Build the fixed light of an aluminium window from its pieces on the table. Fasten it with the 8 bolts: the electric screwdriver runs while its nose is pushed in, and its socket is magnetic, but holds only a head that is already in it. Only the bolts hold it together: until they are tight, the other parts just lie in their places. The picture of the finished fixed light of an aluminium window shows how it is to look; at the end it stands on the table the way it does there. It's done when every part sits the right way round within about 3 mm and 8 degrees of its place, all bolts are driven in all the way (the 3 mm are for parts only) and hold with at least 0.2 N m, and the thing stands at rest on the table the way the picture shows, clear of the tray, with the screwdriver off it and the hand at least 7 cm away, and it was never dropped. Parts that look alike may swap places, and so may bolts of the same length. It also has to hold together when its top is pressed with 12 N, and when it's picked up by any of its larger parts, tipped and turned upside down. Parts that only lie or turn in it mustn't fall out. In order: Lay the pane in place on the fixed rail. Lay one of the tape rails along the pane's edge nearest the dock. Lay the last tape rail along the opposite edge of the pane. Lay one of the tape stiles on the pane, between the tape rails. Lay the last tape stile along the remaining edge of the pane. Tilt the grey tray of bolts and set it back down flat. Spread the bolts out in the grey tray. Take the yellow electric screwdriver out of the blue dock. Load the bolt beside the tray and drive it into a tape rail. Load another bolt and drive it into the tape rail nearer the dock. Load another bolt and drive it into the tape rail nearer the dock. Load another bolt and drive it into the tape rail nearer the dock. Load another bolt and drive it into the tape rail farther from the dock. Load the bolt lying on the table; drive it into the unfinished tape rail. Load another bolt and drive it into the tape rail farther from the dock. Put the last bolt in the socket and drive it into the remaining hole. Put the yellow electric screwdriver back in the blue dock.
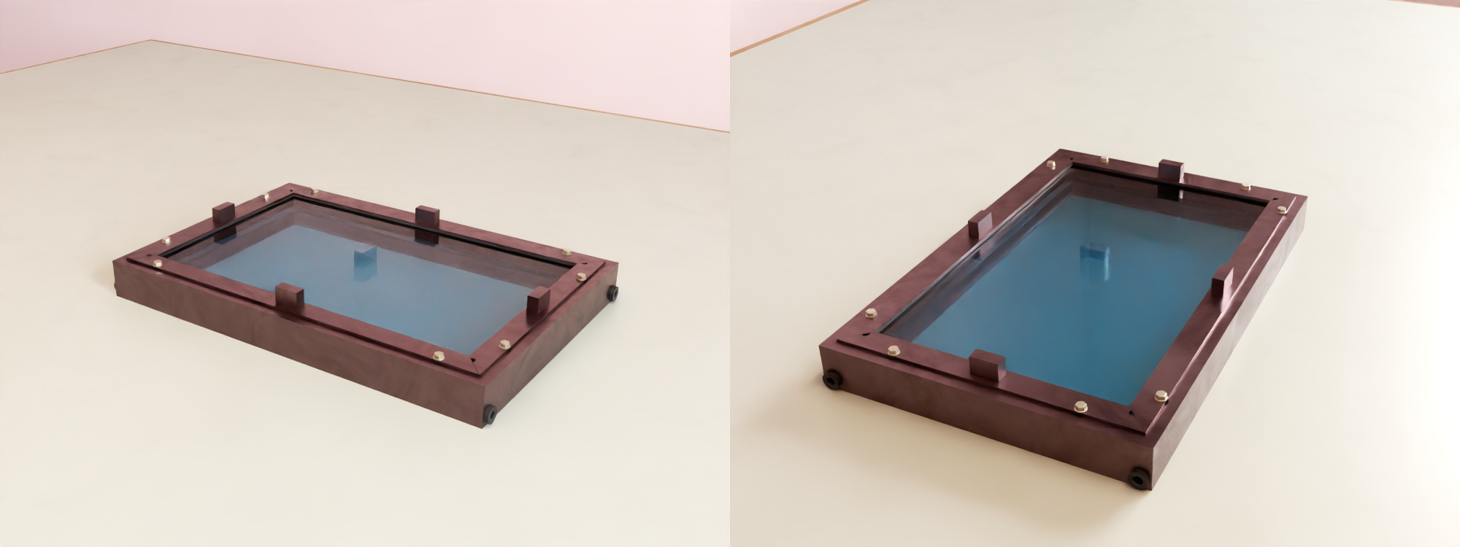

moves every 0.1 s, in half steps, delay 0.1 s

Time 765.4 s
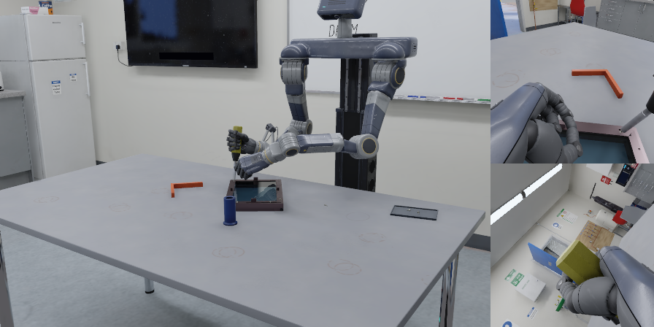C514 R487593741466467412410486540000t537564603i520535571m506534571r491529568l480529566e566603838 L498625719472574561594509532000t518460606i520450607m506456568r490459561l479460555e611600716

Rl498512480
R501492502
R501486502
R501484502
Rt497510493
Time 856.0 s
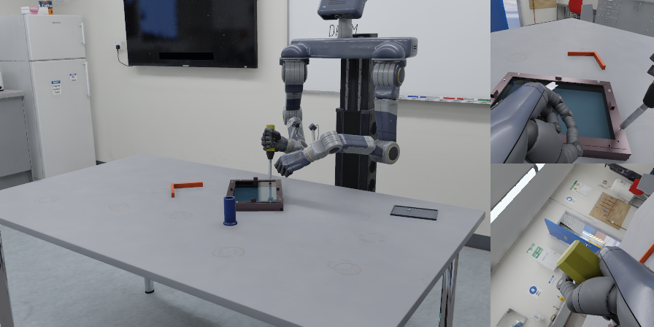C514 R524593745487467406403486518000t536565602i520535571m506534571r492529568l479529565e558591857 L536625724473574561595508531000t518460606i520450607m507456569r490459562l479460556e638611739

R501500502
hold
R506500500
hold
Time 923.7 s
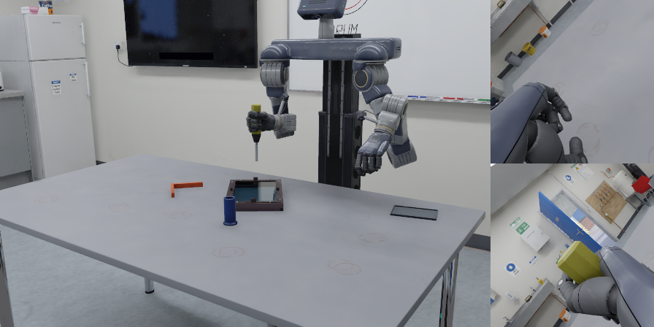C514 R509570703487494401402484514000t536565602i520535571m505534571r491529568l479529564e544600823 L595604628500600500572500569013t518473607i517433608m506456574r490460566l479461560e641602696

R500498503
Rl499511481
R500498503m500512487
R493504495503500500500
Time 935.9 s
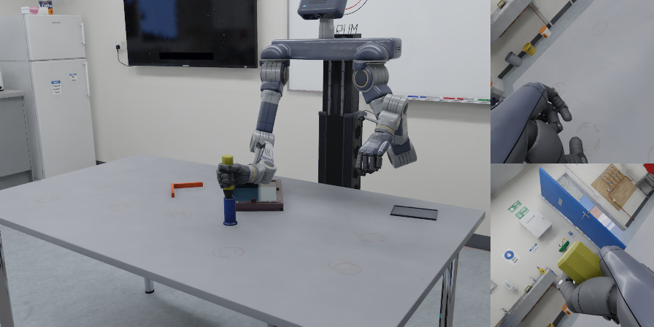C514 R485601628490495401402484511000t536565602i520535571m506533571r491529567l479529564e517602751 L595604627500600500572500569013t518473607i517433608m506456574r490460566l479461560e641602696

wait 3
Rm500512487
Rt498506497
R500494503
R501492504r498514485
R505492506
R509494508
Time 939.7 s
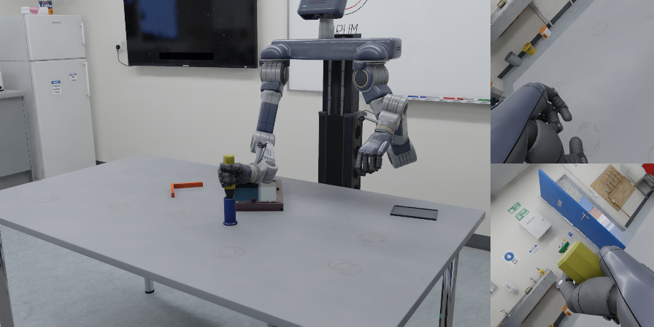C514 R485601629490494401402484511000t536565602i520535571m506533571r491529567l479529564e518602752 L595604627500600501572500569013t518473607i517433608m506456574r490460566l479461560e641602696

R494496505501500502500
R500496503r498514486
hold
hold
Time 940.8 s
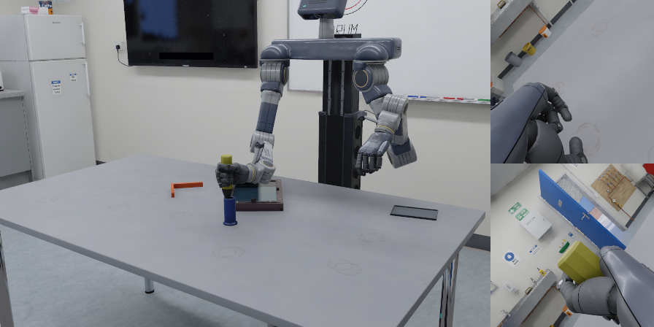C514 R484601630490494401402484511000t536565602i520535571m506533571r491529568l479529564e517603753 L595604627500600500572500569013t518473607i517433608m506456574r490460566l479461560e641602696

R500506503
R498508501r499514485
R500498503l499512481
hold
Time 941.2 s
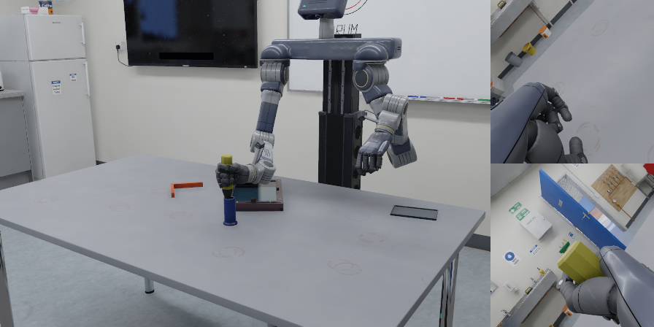C514 R484601629490495401402484511000t536565602i520535571m506533571r491529568l479529564e517602752 L595604628500600500572500569013t518473607i517433608m506456574r490460566l479461560e641602696

hold
Rm499513488
Rr498514485
hold
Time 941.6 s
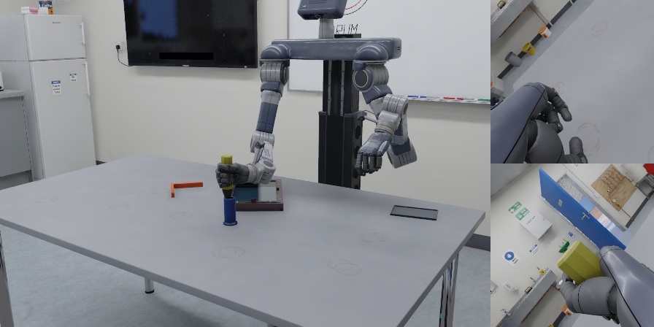C514 R484601630490494401402484511000t536565602i520535571m505534571r492529568l479529564e517603753 L595604627500600500572500569013t518473607i517433608m506456574r490460566l479461560e641602696

hold
R498496501m500512487
R498494501
R500490503
R503490503
R505494503
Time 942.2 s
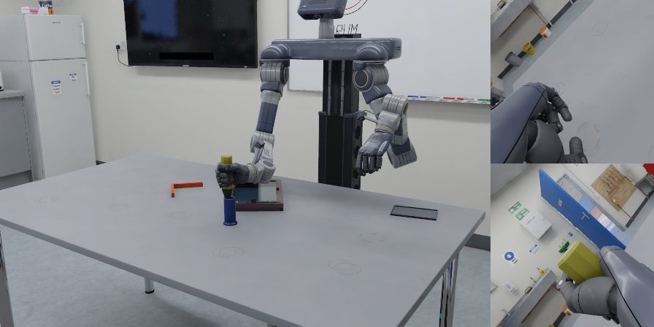C514 R484601629490494401402484511000t536565602i520535571m505534571r491529568l479529564e517603753 L595604627500600500572500569013t518473607i517433608m506456574r490460566l479461560e641602696

Rl499511481
hold
R501496502
hold
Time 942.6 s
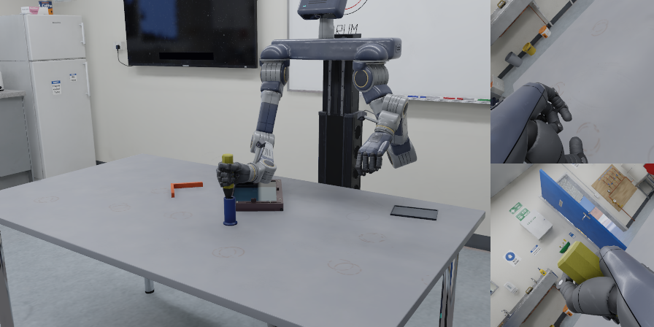C514 R485600630490494401402484511000t536565602i520535571m505534571r491529568l479529564e518603753 L595604627500600500572500569013t518473607i517433608m506456574r490460566l479461560e641602696

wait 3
Rt498506496
R498500501l498511481
R498502501
R500504503
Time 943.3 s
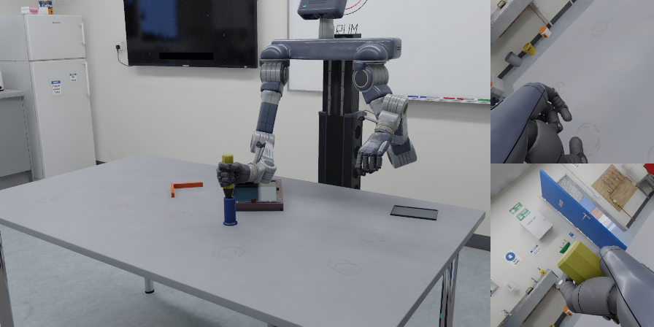C514 R485601629490494401402483511000t536565602i520535571m505534571r491529568l479529564e518602752 L595604627500600500572500569013t518473607i517433608m506456574r490460566l479461560e641602696

R500504503
R500504503
R500506503
R500498503t498505497l499511481
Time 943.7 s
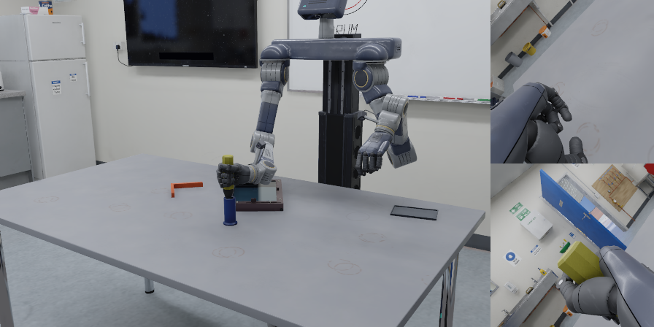C514 R485601629490494401402483511000t536565602i520535571m505534571r491529568l479529564e518602752 L595604628500600500572500569013t518473607i517433608m506456574r490460566l479461560e641602696

hold
hold
hold
hold
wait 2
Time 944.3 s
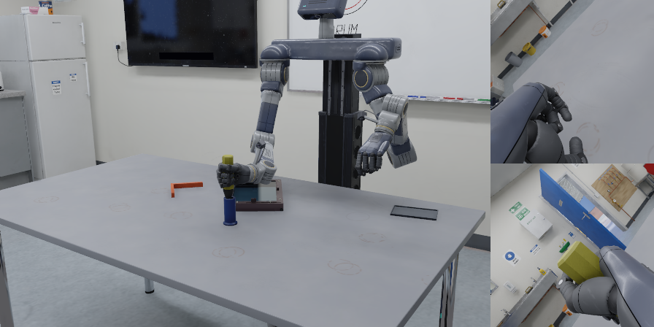C514 R485601629490494401402483511000t537565602i520535571m506533571r491529568l479529564e518602752 L595604628500600500572500569013t518473607i517433608m506456574r490460566l479461560e641602696

Rm500512486
hold
hold
hold
hold
hold
Rl499512481
hold
Rm500512487
Rt497505497
hold
Rr498514484
hold
hold
hold
hold
hold
Rm499512487
Rr498514485
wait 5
Rl498511481
hold
Rm500512487
Rr499514485
L493500504503500503500
L476504502506498510500
Rl499512481 L456512500514496520500
L436522499522496529500
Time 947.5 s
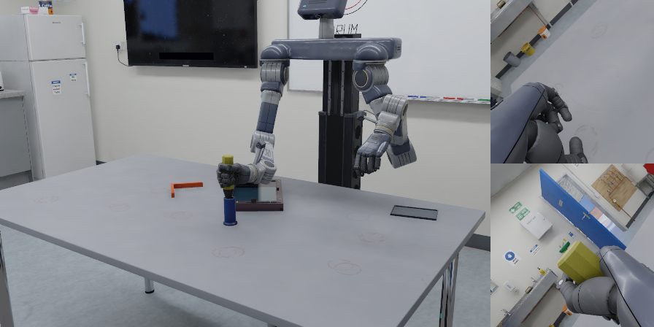C514 R485601629490494401402483511000t536565601i520535571m506533571r491529567l479529564e518602752 L592604628496600503572501570013t518473607i517433608m506456574r490460566l479461560e640602696

L421528499526496538500
Rt498506497 L411528499529494541500
Rr498514485 L408530502529492544500
L408532502530492545500
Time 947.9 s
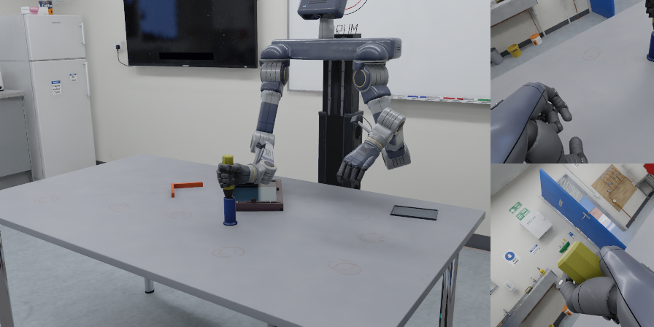C514 R485601629490494401402483511000t536565601i520535571m506533571r491529567l479529564e518602752 L575610627471593521568505573013t518473607i517433608m506456574r490460566l479461560e635604695

L406532500530494545500
L406532500529494544500
L406532500530492542500
L405534499532492544500
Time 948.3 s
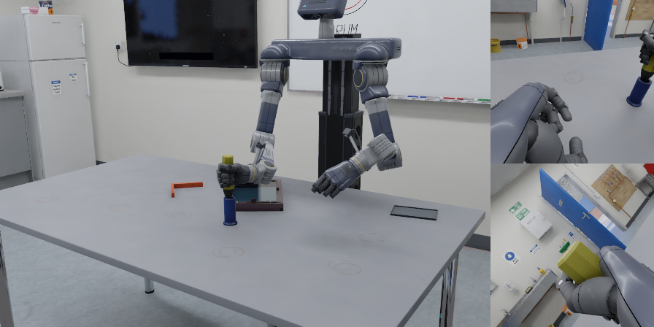C514 R485601629490494401402483511000t537565602i520535571m506533571r491529567l479529564e518602752 L553617628442571539563509577013t518473607i517433608m506456574r490460566l479461560e629605696

L408534499529492544500
L416532500526492541500
L430526501523494533500
L449518504515494524500
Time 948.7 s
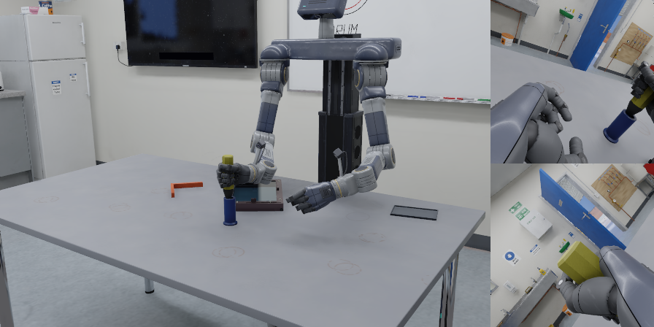C514 R485601629490494401402483511000t537565602i520535571m506533571r491529567l479529564e518602752 L533623628422539549556509582013t518473607i517433608m506456574r490460566l479461560e621605694

L469510503510496515500
L487504503
L497498503
hold
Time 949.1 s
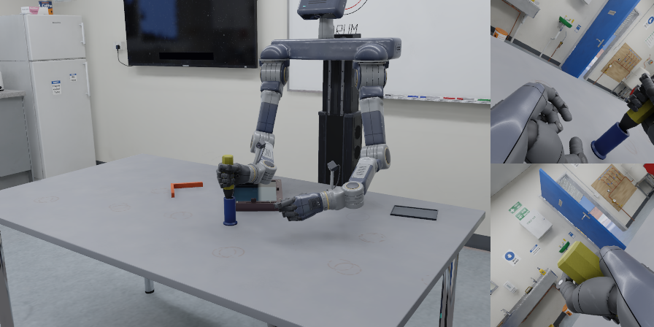C514 R485601629490494401402484511000t537565602i520535571m506533571r491529567l479529564e518602752 L525625628417525550553508584013t518473607i517433608m506456574r490460566l479461560e617605692

hold
hold
hold
hold
Ri502510483
hold
hold
hold
hold
hold
hold
Rr498514486
hold
hold
hold
Rt497506496
Ri502510484
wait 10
Rt498505497r499514485l498511482
Ri501510484
hold
Rr498514485
hold
R500496503
R498492501
R500490503i502510484l499511481
R504492507
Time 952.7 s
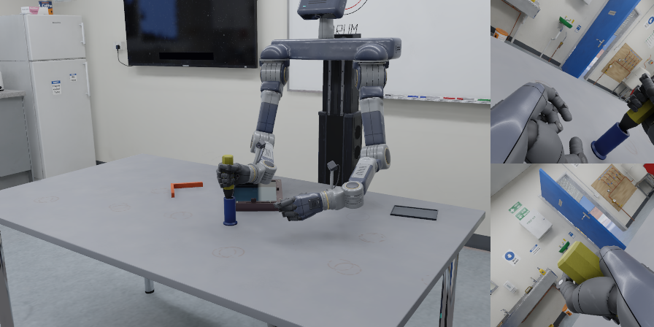C514 R485601629490494401402484511000t536565601i519535571m505533571r491529568l479529564e518602752 L525625628417525550553508584013t518473607i517433608m506456574r490460566l479461560e617605692

R505496509m500513488
R504496507500500500500
hold
R500498503t497506497
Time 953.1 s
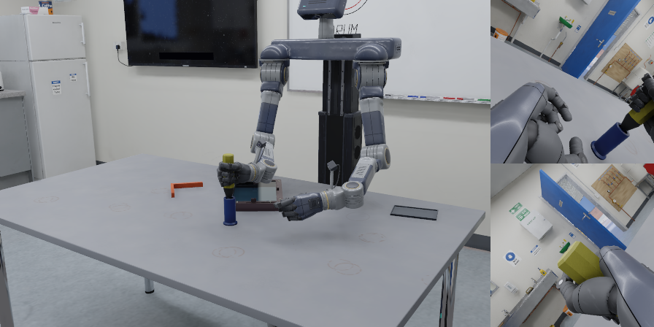C514 R485600630490493401402484511000t536565601i520535571m506534571r491529568l479529564e518603753 L525625628417525550553508584013t518473607i517433608m506456574r490460566l479461560e617605692

Rm499512487
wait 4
R501498502
R501502502504500499500
R503504503m500512487
R503504503
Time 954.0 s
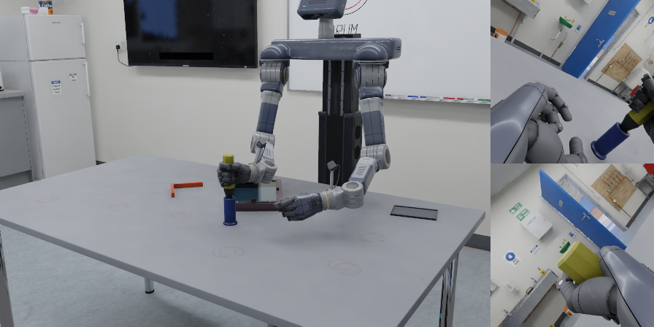C514 R485601630490494401402484511000t536565602i520535571m505534571r491529568l479529564e518603753 L525625628417525550553508584013t518473607i517433608m506456574r490460566l479461560e617605692

R501504502t498506497
R501502502
R501502502
R501504502
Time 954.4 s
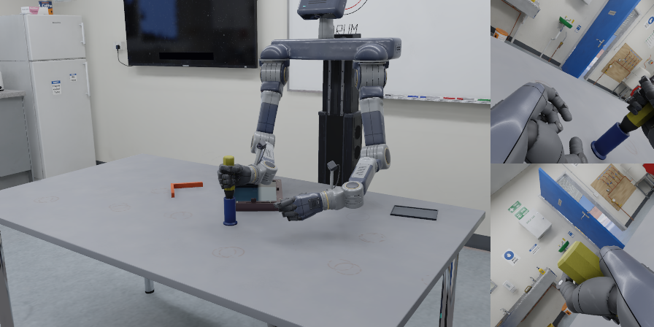C514 R485602630490495401402484511000t536565602i520535571m505534571r491529568l479529564e518603753 L525625628417525550553508584013t518473607i517433608m506456574r490460566l479461560e617605692

R500504503
R500502503
R500502503l500512481
hold
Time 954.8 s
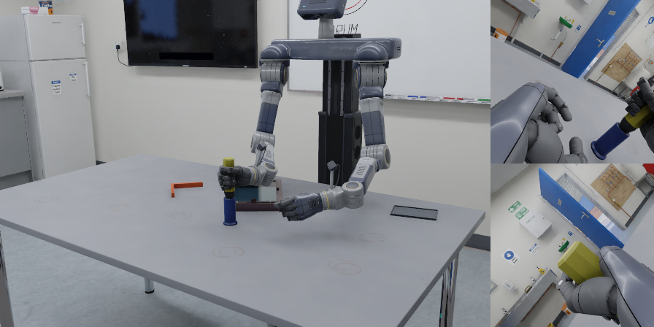C514 R485604630490495401402484511000t536565603i520535571m505534571r491529568l479529564e518603753 L525625628417525550553508584013t518473607i517433608m506456574r490460566l479461560e617605692

R500502503t498506496
hold
hold
Rl499511481
Rt497506496
hold
Rl498511481
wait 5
Rl499511481
hold
hold
hold
Rr498514484
hold
hold
Ri502511485
Rm500512486
hold
hold
hold
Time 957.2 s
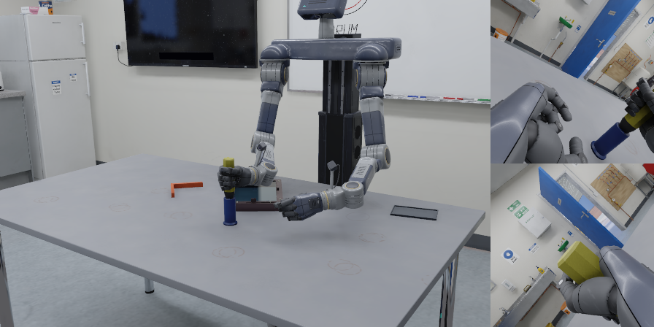C514 R485604630490495401402484511000t536566601i520535571m505533571r491529567l479529564e518603753 L525625628417525550553508584013t518473607i517433608m506456574r490460566l479461560e617605692

hold
Rr499514485
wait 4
Rr498514485
hold
Rm499512487
Rl499512481
hold
hold
R501502504497500500500t499498502i501503498m500506494r499508492l499508491
Rt498489510i500498515m500505505r499504498l499507492
Rt495465523i501517545m500517534r498507519l500503504
Rt484441521i503552553m499546550r496535548l498512529
Rt486440512i503565538m499566545r495568551l494544542
